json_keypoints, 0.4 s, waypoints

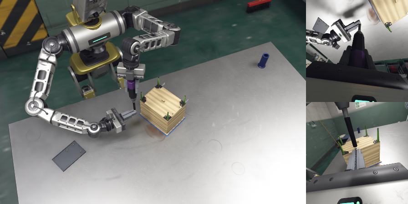R 462 -18 947, -1 100 -9, 100 1 0, 2. L 468 -15 1135, 24 -18 -95, 62 78 1, 34. Base. Camera 1176 -326 2148, -49 29 -82, 52 85 -1
{"right": {"points": [463.8, -137.4, 958.2, 451.3, -18.0, 947.5, 473.6, -17.8, 947.4]}, "left": {"points": [438.7, 7.3, 1249.5, 484.5, 6.2, 1135.4, 451.2, -35.8, 1135.1]}, "base": [0.0, 0.0, 0.000]}

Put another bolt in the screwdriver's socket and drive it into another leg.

{"right": {"points": [465.2, -138.4, 969.1, 451.7, -19.1, 957.5, 476.6, -18.9, 957.4]}, "left": {"points": [438.3, 7.2, 1251.4, 481.2, 2.5, 1137.4, 454.6, -32.1, 1137.1]}, "base": [-0.1, 0.0, 0.000]}
